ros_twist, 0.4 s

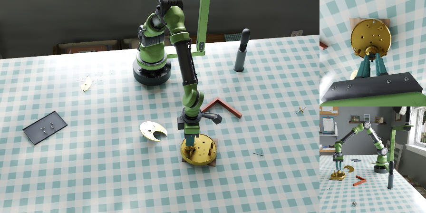R 433 94 833, 2 0 -100, 100 -8 2, 19. Camera 1229 -98 1974, -64 7 -76, 11 99 0

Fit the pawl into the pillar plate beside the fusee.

twist: {linear: {x: -0.002, y: -0.001, z: 0.029}, angular: {x: 0.00, y: 0.01, z: 0.00}}
gripper: {position: 0.012}
